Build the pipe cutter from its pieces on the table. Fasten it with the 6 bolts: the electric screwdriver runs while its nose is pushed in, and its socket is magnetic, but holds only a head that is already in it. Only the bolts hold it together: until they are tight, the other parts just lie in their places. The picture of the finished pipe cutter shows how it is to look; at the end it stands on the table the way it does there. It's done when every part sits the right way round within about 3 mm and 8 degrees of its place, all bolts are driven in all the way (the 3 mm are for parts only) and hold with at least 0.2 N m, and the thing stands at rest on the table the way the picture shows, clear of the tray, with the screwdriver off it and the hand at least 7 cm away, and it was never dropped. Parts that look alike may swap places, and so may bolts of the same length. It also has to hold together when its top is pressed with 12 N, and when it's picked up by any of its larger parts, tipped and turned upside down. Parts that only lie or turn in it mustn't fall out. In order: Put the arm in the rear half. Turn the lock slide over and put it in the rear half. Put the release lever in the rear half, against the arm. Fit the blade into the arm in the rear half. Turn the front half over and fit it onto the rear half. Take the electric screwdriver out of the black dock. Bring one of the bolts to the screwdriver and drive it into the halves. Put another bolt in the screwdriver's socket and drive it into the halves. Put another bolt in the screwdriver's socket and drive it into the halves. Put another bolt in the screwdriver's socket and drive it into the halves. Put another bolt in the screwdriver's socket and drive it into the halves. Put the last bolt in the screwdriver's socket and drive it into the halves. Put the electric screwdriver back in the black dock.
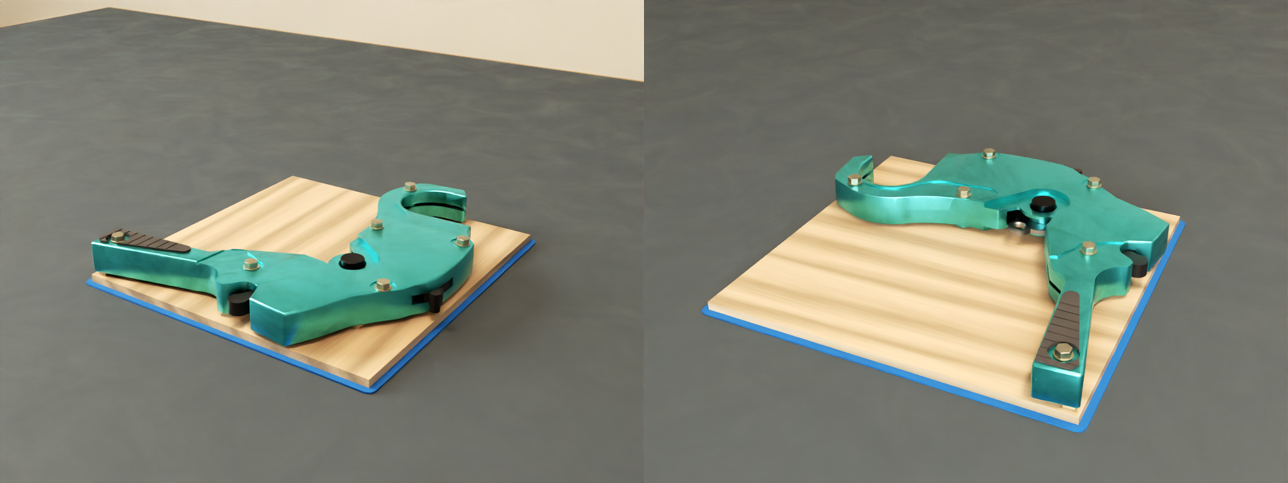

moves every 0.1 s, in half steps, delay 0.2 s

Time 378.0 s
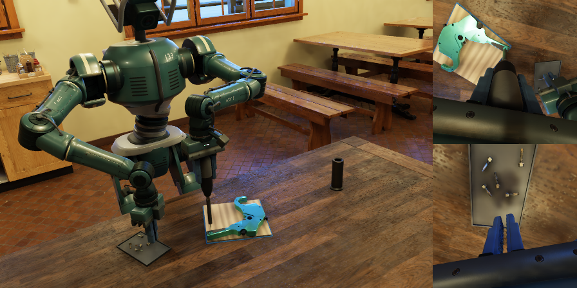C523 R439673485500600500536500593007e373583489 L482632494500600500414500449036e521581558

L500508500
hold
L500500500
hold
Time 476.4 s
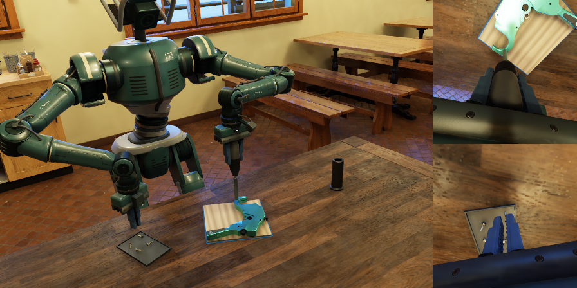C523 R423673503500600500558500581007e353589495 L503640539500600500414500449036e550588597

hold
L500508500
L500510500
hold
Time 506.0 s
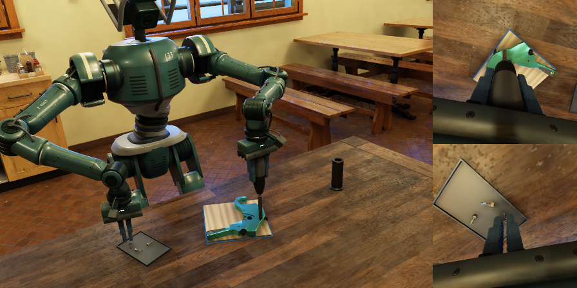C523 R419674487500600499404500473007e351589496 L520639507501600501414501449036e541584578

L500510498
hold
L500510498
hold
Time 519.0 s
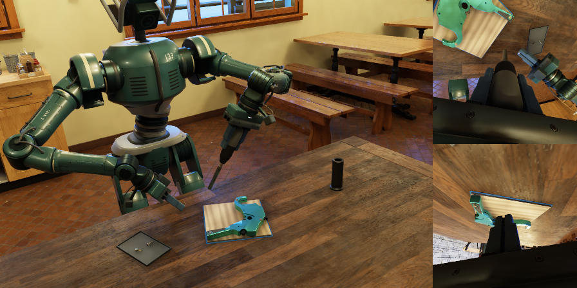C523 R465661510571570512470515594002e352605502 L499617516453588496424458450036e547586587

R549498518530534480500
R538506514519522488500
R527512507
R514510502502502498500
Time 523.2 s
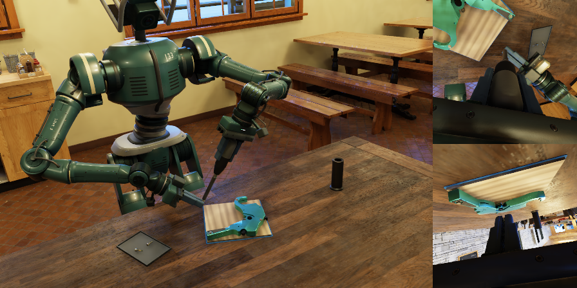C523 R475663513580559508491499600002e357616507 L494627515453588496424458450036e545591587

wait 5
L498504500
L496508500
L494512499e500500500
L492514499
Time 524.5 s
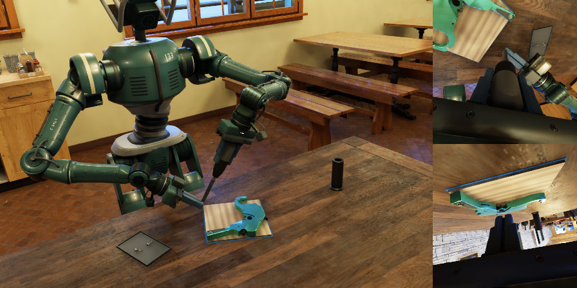C523 R475663513580560508491499600002e357616507 L493628515453588496424458450036e545591587

L500496500
L500496502
L500496502
hold
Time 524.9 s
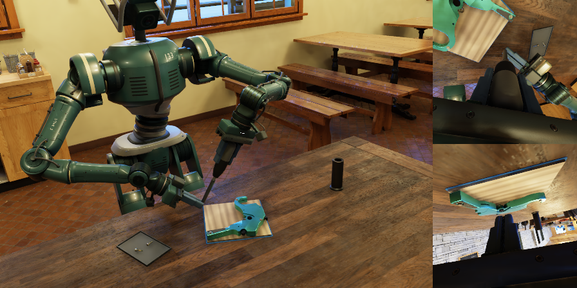C523 R475663513580559508491499600002e357616507 L493628515454588496424458450036e545591587

hold
hold
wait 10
R500498500500500498514
R500500500500500498507
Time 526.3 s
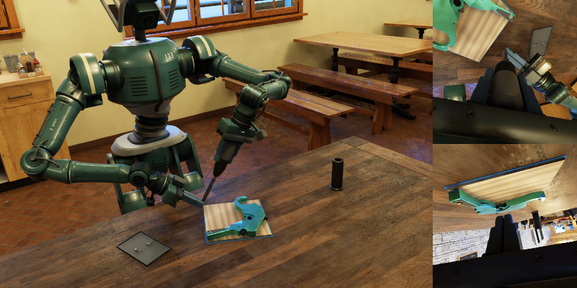C523 R475663513580559508491499600001e357616507 L493627515454588496424458450036e545591587

hold
R492494503 L502494498
R478482501 L504488502
R454478487501502512500 L514480496500500496500
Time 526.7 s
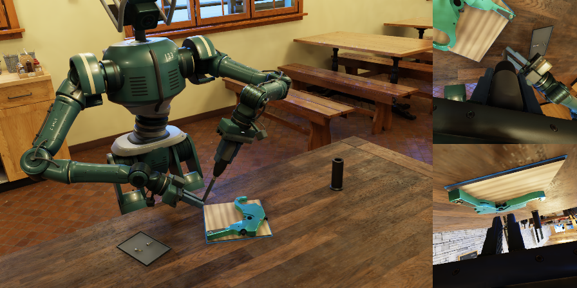C523 R475663513581558508491500600007e356616507 L493627515454589496424458450036e545591587

R429486466501504528500 L519474490499500492500
R418496452501504542500 L520478479502500482500
R413508448500506550500 L518490470503500471500
R411516446501506556500 L518498464502500464500
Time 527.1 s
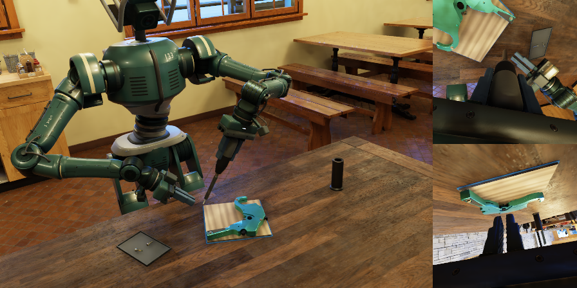C523 R462659507570571506493498600007e349608505 L497623513459591496422463450036e545587584

R406522443501506558500e505460477 L520504461501500462500
R406528441499508559500 L517508460502500464500
R408532439497508559500 L515514460502500466500
R413534444499508555500 L511520471503500471500
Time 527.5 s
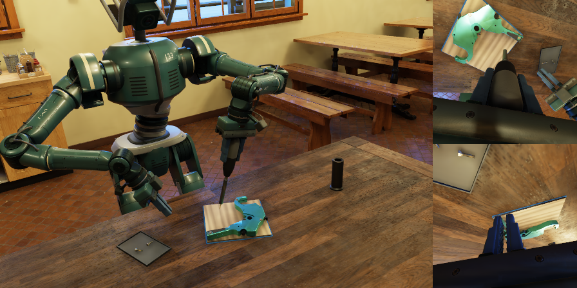C523 R446662497541591503498497600007e349599500 L501624506482598499415484450036e539581574

R415534448498508553500 L506524483502500482500
R435536462499506540500 L501524492499500492500
R467534480498502520500 L502518498
R487526493 L500510500
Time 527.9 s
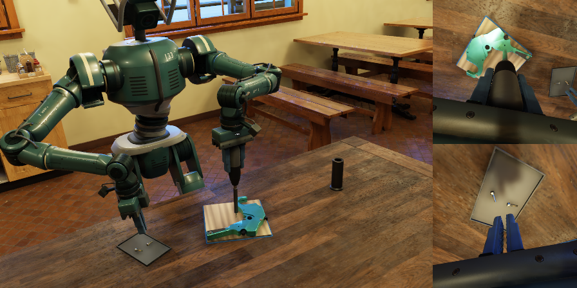C523 R428669485505600501505499600007e354598498 L503629501500600500414500450036e534580568

hold
hold
hold
hold
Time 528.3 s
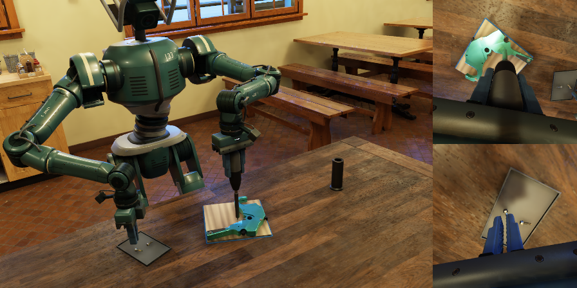C523 R426673484500600500505500600007e354599498 L503631501500600500414500450036e534581569

L500496500500500498500
hold
hold
L500498500
hold
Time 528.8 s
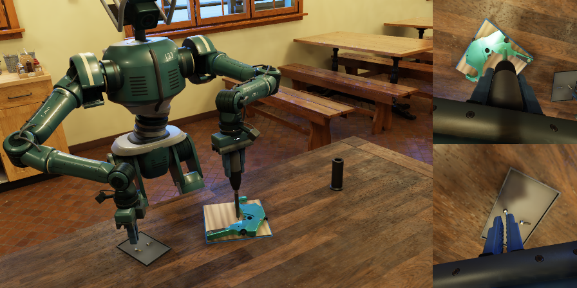C523 R426673484500600500505500600007e354599498 L503631501501600500414501450036e534581569

R500502500
hold
R500500500
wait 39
L500504500
L498514500
L498522500
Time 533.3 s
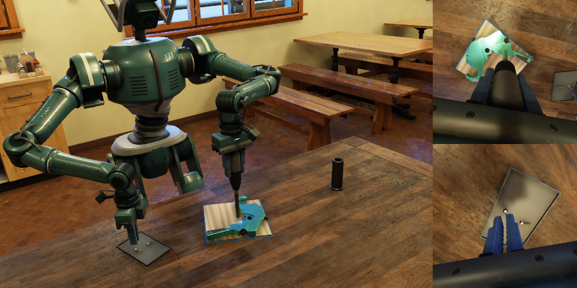C523 R426673484500600500505500600007e354599498 L503631501501600500414501450036e534581569

L498520498
L498514498
hold
hold
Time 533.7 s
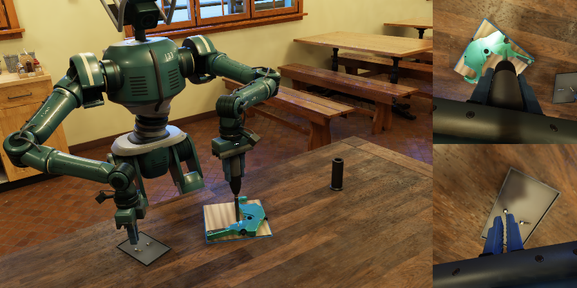C523 R426673484500600500505500600007e354599498 L502635500501600500414501450036e534583568

hold
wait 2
L500498500
L500504500500500502500
L500510500
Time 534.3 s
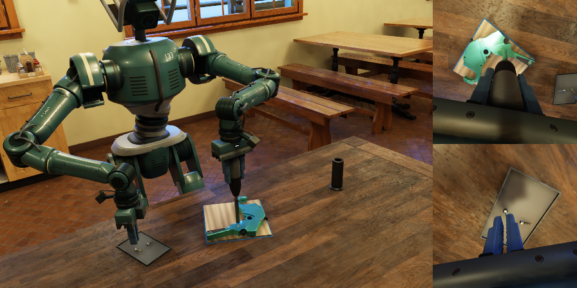C523 R426673484500600500505500600007e354599498 L502636500501600500414501450036e534583568

L498512502
L496512502
L498510500e500500500
L498512500
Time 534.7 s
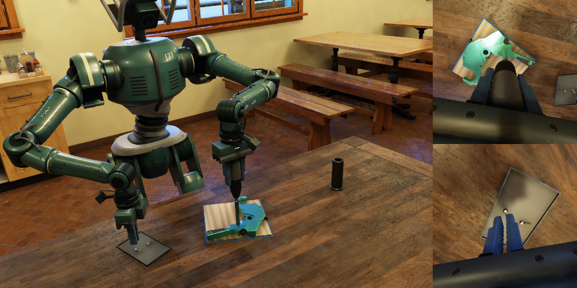C523 R426673484500600500505500600007e354599498 L502638501501600500414501450036e534584569

L500512500
hold
hold
L500508502
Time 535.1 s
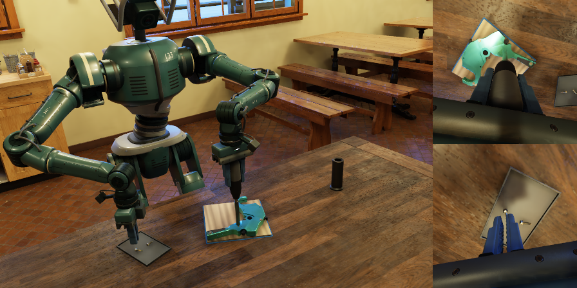C523 R426673484500600500505500600007e354599498 L502639501501600500414501450036e533584568

hold
L500510500
L500510500
hold
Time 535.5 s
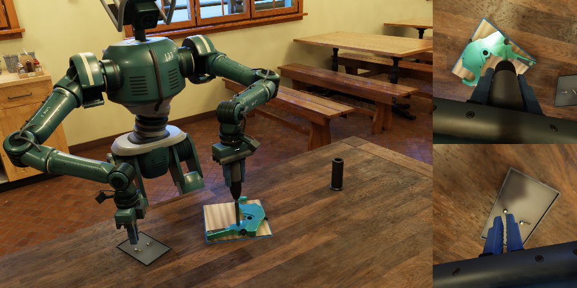C523 R426673484500600500505500600007e354599498 L503639501501600500414501450036e534584569

L498510502
hold
hold
L498510500
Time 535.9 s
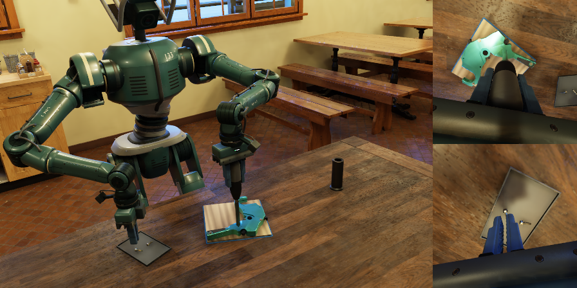C523 R426673484500600500505500600007e354599498 L502639501501600500414501450036e534584569

hold
hold
L500510500
hold
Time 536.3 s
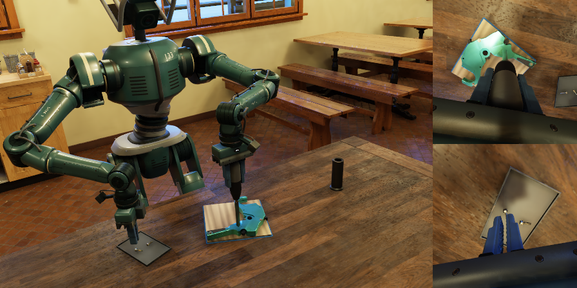C523 R426673484500600500505500600007e354599498 L502639501501600500414501450036e533584568

hold
hold
L500510500
hold
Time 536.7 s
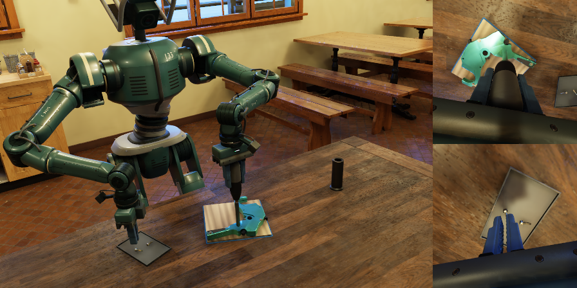C523 R426673484500600500505500600007e354599498 L502639501501600500414501450036e533584568

L500510500
hold
hold
L498510500
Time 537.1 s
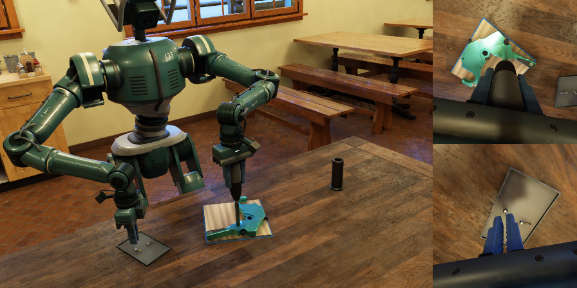C523 R426673484500600500505500600007e354599498 L503640500501600500414501450036e533584568

hold
L498512500
L500512500
hold
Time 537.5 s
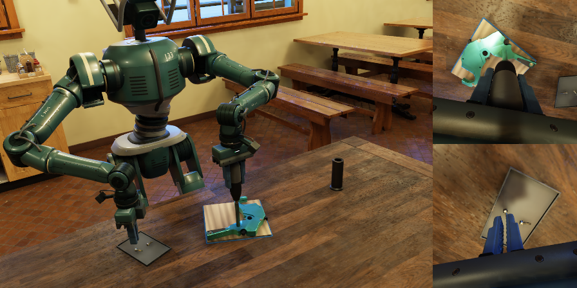C523 R426673484500600500505500600007e354599498 L502640500501600500414501450036e533585568

hold
L500510500
hold
L500510500
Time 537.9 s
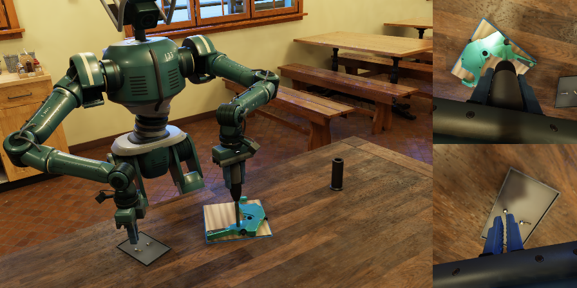C523 R426673484500600500505500600007e354599498 L502640500501600500414501450036e533585568

hold
L500512500
hold
hold
